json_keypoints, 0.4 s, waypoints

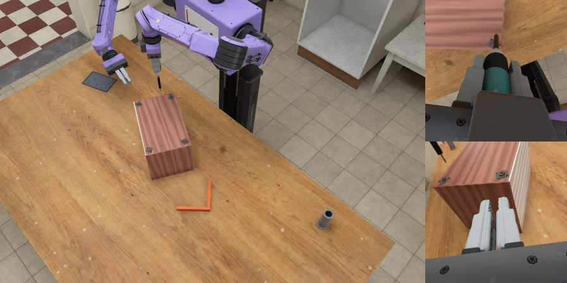R 429 -152 971, 11 95 -30, 98 -14 -10, 9. L 362 1 1128, 1 0 -100, -57 -82 0, 31. Base. Camera 929 951 2122, -39 -44 -81, -74 67 0
{"right": {"points": [416.2, -265.4, 1006.8, 414.5, -149.6, 972.2, 443.1, -153.7, 969.3]}, "left": {"points": [360.9, 1.7, 1247.7, 347.6, -19.7, 1127.6, 376.8, 22.2, 1127.8]}, "base": [0.0, 0.0, 0.000]}

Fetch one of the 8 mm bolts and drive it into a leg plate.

{"right": {"points": [403.9, -350.3, 1001.9, 397.5, -255.8, 926.8, 426.1, -261.8, 922.5]}, "left": {"points": [324.3, 8.4, 1217.5, 316.6, 1.5, 1097.5, 332.5, 13.8, 1097.5]}, "base": [0.1, 0.0, 0.000]}
